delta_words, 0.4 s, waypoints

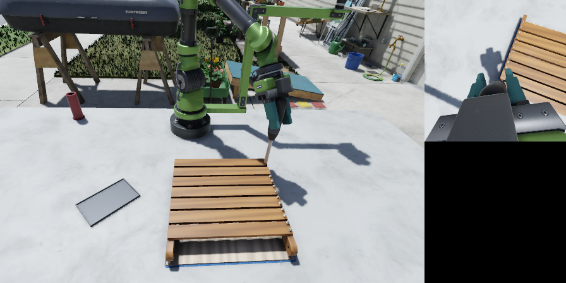R 205 330 543, 30 85 -44, -83 0 -56, 38. Camera 551, 3 60 80, 100 -5 0

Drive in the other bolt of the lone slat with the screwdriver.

R left 1 down 5 near 1 tipaway 0 close 38
